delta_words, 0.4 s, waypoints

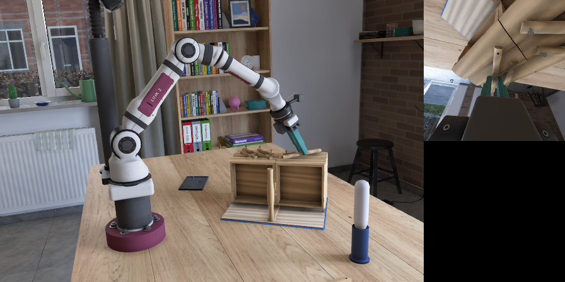R 277 334 1187, 46 87 20, -40 0 92, 11. Camera 523, -1 23 97, 100 6 0

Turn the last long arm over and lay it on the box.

R left 1 down 5 tipaway 0 close 11
